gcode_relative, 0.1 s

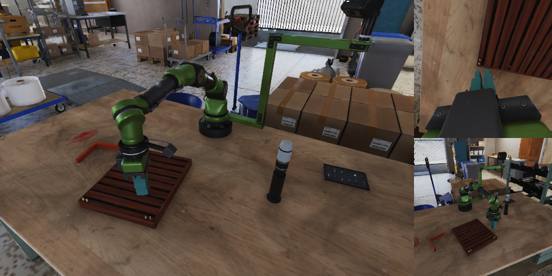R 584 90 140, 2 1 -100, -82 -58 -2, 8. Camera 871 459 586, -72 -42 -54, -51 86 1

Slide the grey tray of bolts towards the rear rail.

G91 G1 X-4.7 Y20.6 Z7.9 A0.4 B0.0 C4.4 S9.2
